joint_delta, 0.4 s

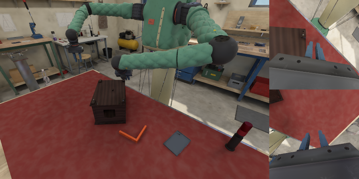R joints 101 68 -119 113 -94 71 -1, 675 -435 1042, 0 0 -100, 70 -71 0, 30. L joints 77 38 -100 110 111 -77 -81, 563 46 992, -56 -20 -81, -51 85 14, 11. Torso joints 847. Base. Camera 1141 603 1434, -63 -53 -56, -65 76 1

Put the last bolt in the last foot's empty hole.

R480503520498494504499500 L514556479523492532640498 T504 B500500500
